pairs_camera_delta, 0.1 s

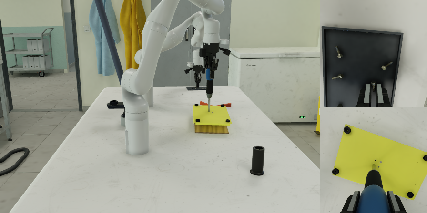R 243 -161 1599, 1 96 28, 24 27 -93, 37. L 271 -160 2401, 1 96 28, -13 -28 95, 6. Camera 1303, -1 -96 -28

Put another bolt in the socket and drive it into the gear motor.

R: position x=-1 y=+6 z=+1 rotation rx=-0.1 ry=+0.0 rz=+0.2 grip=-37 | L: position x=+0 y=+2 z=+1 rotation rx=+0.0 ry=+0.0 rz=+0.1 grip=-5
